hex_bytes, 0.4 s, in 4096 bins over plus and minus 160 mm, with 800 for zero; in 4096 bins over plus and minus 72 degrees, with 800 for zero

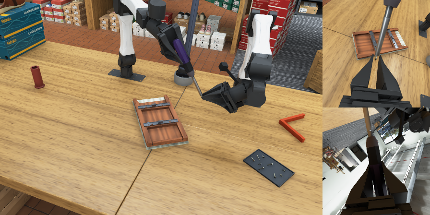R 94 413 848, 53 14 -84, 80 -39 45, 28. L 179 548 834, -81 57 13, 16 0 99, 14. Camera 725, 2 59 81, 100 -3 0

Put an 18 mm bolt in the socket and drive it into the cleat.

8067EF81C8068097F1C3B7FF7E37077EF7E183CCE4
